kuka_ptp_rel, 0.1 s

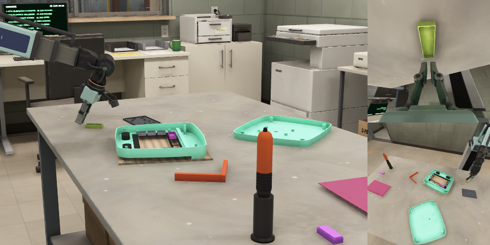R joints 14 72 49 49 9 -98 -160, 478 -68 31, -38 27 -89, -57 -82 0, 8. Torso joints 675. Base. Camera 70 -1980 473, 38 89 -23, 92 -40 -1

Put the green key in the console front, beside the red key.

PTP_REL {A1 -0.15, A2 0.60, A3 -4.4, A4 -4.3, A5 -1.24, A6 2.88, A7 -0.18}
GRIP(8.8)
